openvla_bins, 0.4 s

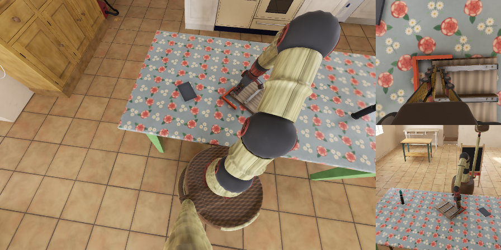R 333 -231 978, -15 27 95, 75 -60 29, 11. Base. Camera 1623, 0 -40 -91

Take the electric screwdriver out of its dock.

129 121 113 128 128 128 21 128 128 128
